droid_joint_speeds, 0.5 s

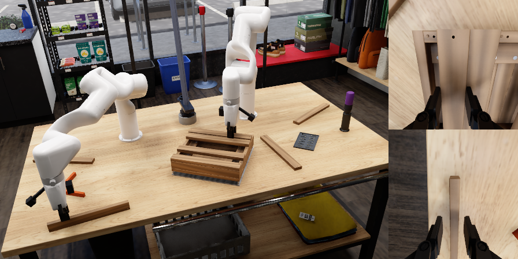R joints 0 58 -45 70 41 68 38, 654 -631 72, 0 0 -100, -100 -10 -1, 33. L joints 51 -6 -18 143 -3 42 90, 388 123 116, 0 0 -100, 83 -56 0, 37. Camera 1753 -376 946, -85 20 -49, 26 96 -6

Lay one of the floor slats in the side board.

[0.00, 0.00, 0.00, 0.00, 0.00, 0.00, 0.00, 0.63, 0.00, -0.01, 0.01, -0.01, -0.01, 0.02, 0.01, 0.42]
